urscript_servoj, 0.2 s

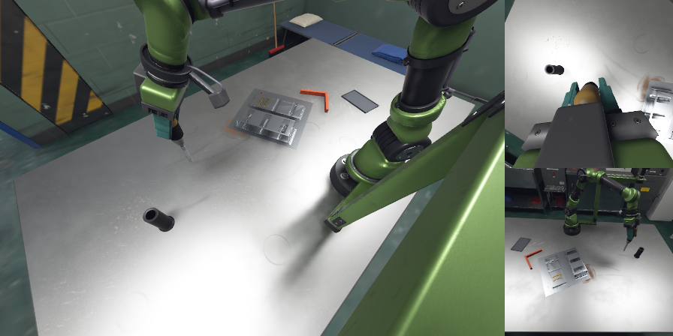R joints -54 23 -5 76 -19 67 -13, 357 412 269, 30 28 -91, 69 -72 1, 37. Camera 31 455 531, 39 -35 -85, -66 -75 0
servoj([-0.9455, 0.4033, -0.0947, 1.3282, -0.3316, 1.1692, -0.2188])
rq_move(154)

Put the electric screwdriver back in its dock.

servoj([-0.9398, 0.5095, 0.0197, 1.1667, -0.3876, 1.2294, -0.2413])
rq_move(180)
